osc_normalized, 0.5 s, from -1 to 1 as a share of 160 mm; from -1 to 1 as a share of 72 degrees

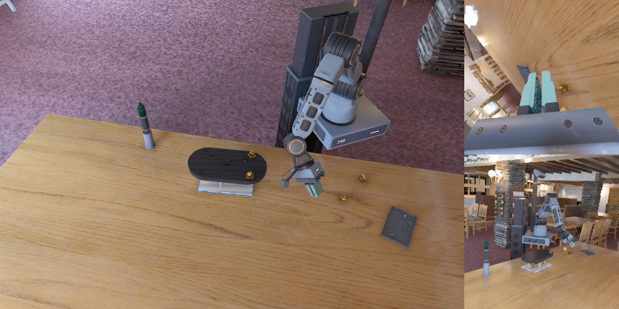R 412 -318 138, 61 26 -75, -68 -30 -67, 6. Base. Camera 969 -854 1088, -63 25 -73, 35 94 1

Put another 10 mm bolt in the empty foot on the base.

[-0.195, -0.169, 0.034, 0.100, 0.030, -0.233, 1.00, 0.000, 0.000, 0.000]
